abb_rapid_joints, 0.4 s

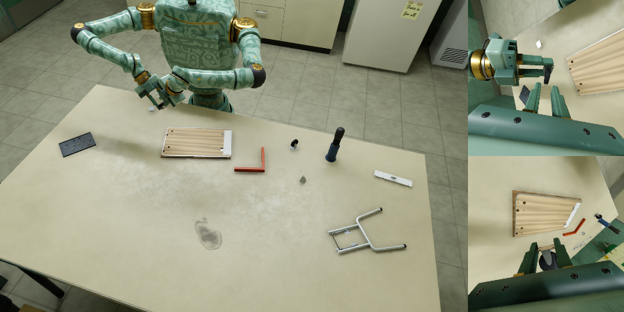R joints 104 42 -99 121 -110 49 -151, 461 -22 943, 17 63 -76, -67 64 38, 31. L joints 97 27 -76 87 144 -96 -117, 502 18 1010, -23 -55 -80, 35 72 -60, 21. Torso joints 254. Base. Camera 1393 590 1854, -62 -19 -76, -30 95 1
T_ROB_R: MoveAbsJ [103.9,41.7,-99.0,121.0,-109.6,49.3,-150.7], vmax, fine, tool0;
T_ROB_R: g_MoveTo 30.9;
T_ROB_L: MoveAbsJ [97.4,27.3,-76.0,87.2,144.2,-95.5,-117.3], vmax, fine, tool0;
T_ROB_L: g_MoveTo 20.8;
Set_torso [254.4];
Set_base [0.0,0.0,0.0];

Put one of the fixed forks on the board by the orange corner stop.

T_ROB_R: g_MoveTo 1.4;
T_ROB_L: MoveAbsJ [94.1,25.8,-76.3,89.0,139.5,-91.9,-117.3], vmax, fine, tool0;
